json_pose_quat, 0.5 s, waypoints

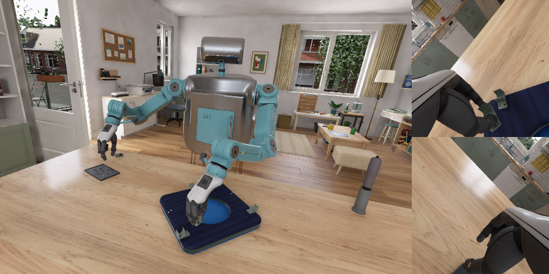R 480 -379 122, 0 1 -100, 100 8 0, 21, tips 15 21 124, 15 72 125, 6 43 74. L 659 105 83, 0 0 -100, -95 31 0, 9, tips 15 -30 124, 16 -63 125, 6 -45 63. Base. Camera 1134 258 497, -91 -28 -30, -31 95 7
{"right": {"position": [0.480, -0.379, 0.122], "rotation": [0.001, -0.678, -0.735, -0.003], "gripper": 0.021, "thumb": [0.015, 0.021, 0.124], "index": [0.015, 0.072, 0.125], "middle": [0.006, 0.043, 0.074]}, "left": {"position": [0.659, 0.105, 0.083], "rotation": [0.001, -0.585, 0.811, 0.000], "gripper": 0.009, "thumb": [0.015, -0.030, 0.124], "index": [0.016, -0.063, 0.125], "middle": [0.006, -0.045, 0.063]}, "base": [0.000, 0.000, 0.000]}

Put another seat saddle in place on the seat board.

{"right": {"index": [0.015, 0.071, 0.125], "middle": [0.006, 0.044, 0.074]}, "left": {"position": [0.625, 0.005, 0.078], "rotation": [0.001, -0.425, 0.905, 0.002], "gripper": 0.000, "thumb": [0.016, -0.037, 0.122], "index": [0.016, -0.056, 0.124]}}
